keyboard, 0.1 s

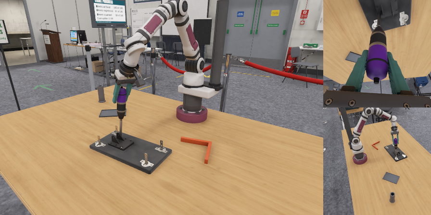R -170 277 773, -33 88 33, -80 -8 -60, 36. Camera 1232, 0 38 93, 100 0 0

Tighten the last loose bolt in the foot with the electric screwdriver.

> a3 l1 x10
